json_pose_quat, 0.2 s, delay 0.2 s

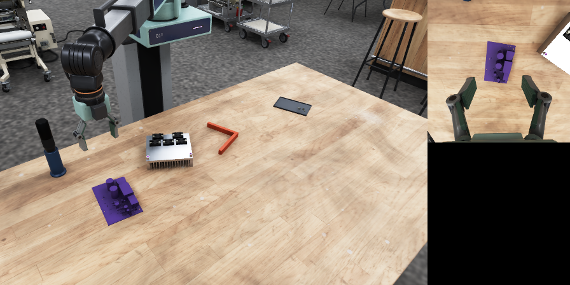R 634 -553 192, 0 -1 -100, -7 100 -1, 77. Base. Camera 1345 -763 723, -60 52 -61, 63 78 4
{"arm": {"position": [0.634, -0.553, 0.192], "rotation": [0.002, 0.038, -0.999, 0.004], "gripper": 0.077}, "base": [0.000, 0.000, 0.000]}

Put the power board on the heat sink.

{"arm": {"position": [0.668, -0.535, 0.128], "rotation": [0.003, -0.058, -0.998, 0.004]}}
